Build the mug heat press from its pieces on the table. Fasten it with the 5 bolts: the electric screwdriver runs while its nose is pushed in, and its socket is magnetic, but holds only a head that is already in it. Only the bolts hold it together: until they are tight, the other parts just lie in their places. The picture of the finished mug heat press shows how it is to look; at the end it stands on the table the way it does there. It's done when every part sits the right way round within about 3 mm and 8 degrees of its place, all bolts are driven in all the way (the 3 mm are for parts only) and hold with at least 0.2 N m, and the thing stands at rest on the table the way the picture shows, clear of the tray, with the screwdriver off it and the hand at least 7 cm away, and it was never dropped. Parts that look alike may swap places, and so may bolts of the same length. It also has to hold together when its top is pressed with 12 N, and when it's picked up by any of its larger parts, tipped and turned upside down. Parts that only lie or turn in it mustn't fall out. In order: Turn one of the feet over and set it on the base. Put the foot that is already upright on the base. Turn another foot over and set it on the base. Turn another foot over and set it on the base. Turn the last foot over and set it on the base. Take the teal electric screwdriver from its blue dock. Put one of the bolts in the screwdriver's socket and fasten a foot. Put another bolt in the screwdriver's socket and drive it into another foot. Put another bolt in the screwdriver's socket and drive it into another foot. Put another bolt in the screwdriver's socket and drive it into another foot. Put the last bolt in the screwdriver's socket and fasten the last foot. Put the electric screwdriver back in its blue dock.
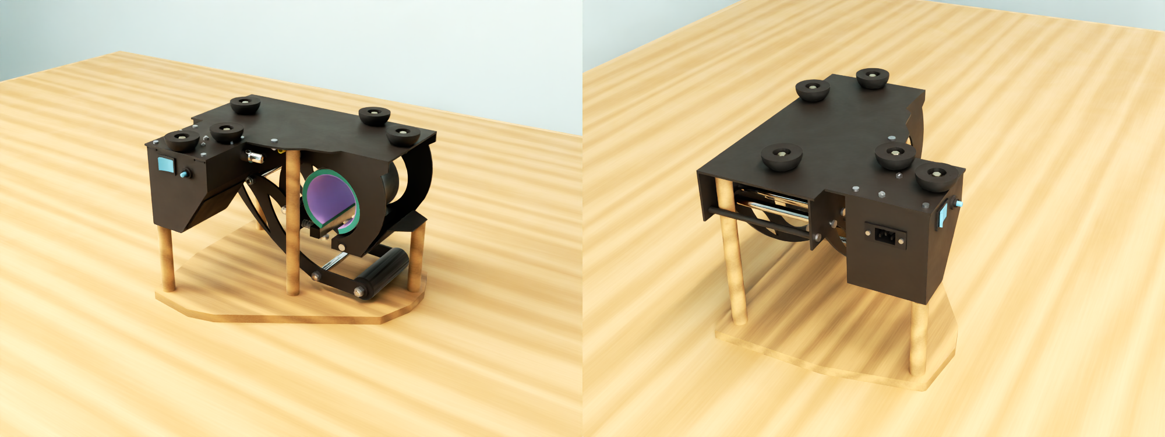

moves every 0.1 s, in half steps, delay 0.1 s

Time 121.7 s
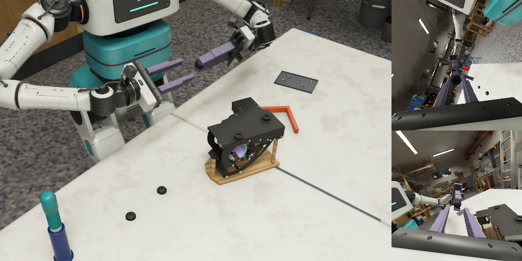C539 R498670532577507563552551431044e372661495 L506670537423508436473586543028e560684653

R488544465479500527500 L511522469525500471500
R490546460477500527500 L508522466525500471500
R490546460475500527500 L508520466523500471500
R490548460475500527500 L510520467523500471500
R488548461477500527500 L511520469525498471500
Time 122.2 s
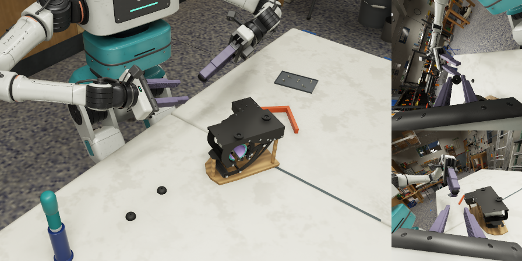C539 R495683522572538559540547421044e372653493 L509675528430542442496578562028e568671639

R490548460477500529500 L511520469525498471500
R490546460477500529500 L510520467523500471500
R488544461477500527500e526474489 L513520469523500473500
R486544463477500527500 L513520469525498471500
R484544461475500527500 L513518469525500471500
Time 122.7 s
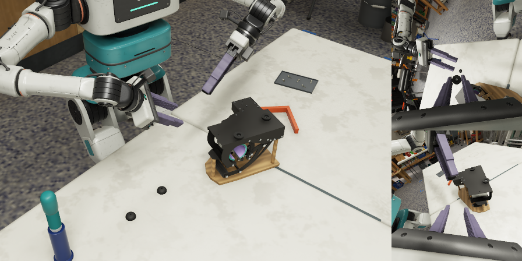C539 R491696511558567548529538412044e378648490 L513681520445571455514561578028e568659619

R484544459475500527500 L513516471523500471500
R486544459477500527500 L515514471523500471500
R486542461477500529500 L515514471523500471500
R484542459475500529500 L515516469523500471500
R484542459475500527500 L513516471523498471500
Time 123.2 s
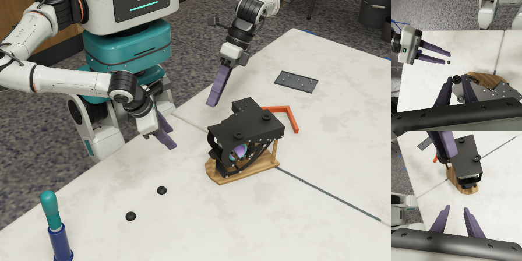C539 R487708500537588531521524405044e388643488 L517685512468591474528535589028e561646599

R484540461477500527500 L515514471523498471500
R482540461477500527500 L515512469523500471500
R484538459477500527500 L515512469523500471500
R486538459477500527500e550488498 L513512473519500475500
R488538461477500525500 L509520482511500483500
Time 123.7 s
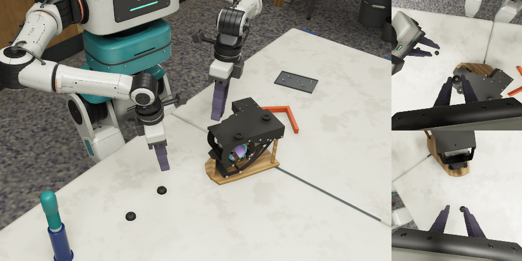C539 R482719488512599510517508402044e400641486 L520688504493600496533506594028e543636579

R491542468481500519500 L506524490506500490500
R495546484490500510500
R498540494 L500504498
R500522500
hold
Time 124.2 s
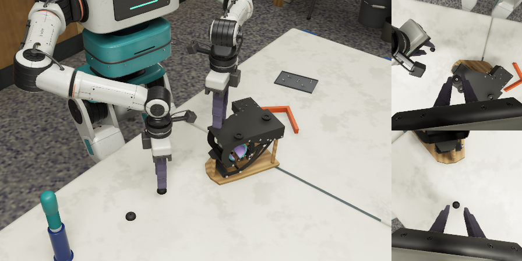C539 R480730483500600500516500401044e409642486 L521692502500600500533500594028e535635574

hold
hold
hold
R500500500
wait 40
R500502500 L500502500
R500512502 L498514500
R500526504 L498528500
R500536504 L498534500
